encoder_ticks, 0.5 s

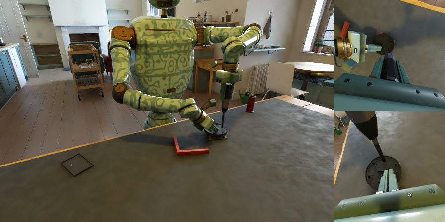R joints 53 19 -66 78 100 -59 143, 497 43 809, 2 75 -66, 100 -3 0, 2. L joints 104 26 -102 96 124 -96 97, 489 96 958, -1 0 -100, 2 100 0, 32. Torso joints 312. Base. Camera 1074 -507 1252, -81 42 -41, 46 89 -1
2652,2268,1298,2933,3188,1378,3678,2,3227,2341,890,3141,3455,952,3155,32,312,0,0,2048

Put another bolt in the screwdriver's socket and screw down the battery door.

2652,2265,1295,2924,3186,1375,3677,6,3217,2340,889,3137,3444,958,3151,0,312,0,0,2048
